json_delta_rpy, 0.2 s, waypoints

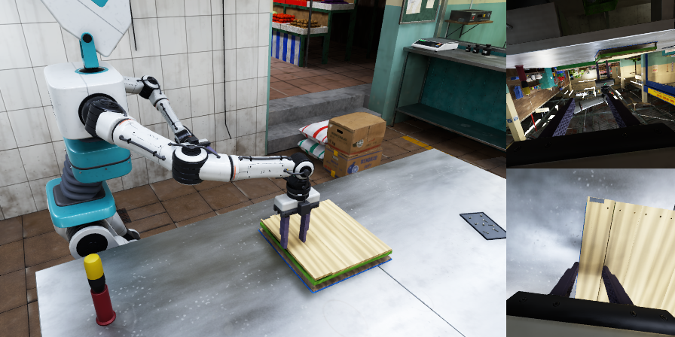R 479 -594 819, -1 0 -100, 100 -4 -1, 56. L 390 -165 915, -1 -100 1, 100 -1 0, 76. Base. Camera -92 -1309 1555, 45 76 -47, 86 -50 2

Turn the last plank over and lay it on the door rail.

{"right": {"position": {"x": 0.8, "y": 0.6, "z": -4.0}, "grip": 0.36}, "left": {"position": {"x": 0.0, "y": 0.1, "z": 0.0}}, "base": {"forward": -0.1, "left": 0.0, "turn_left": 0.0}}
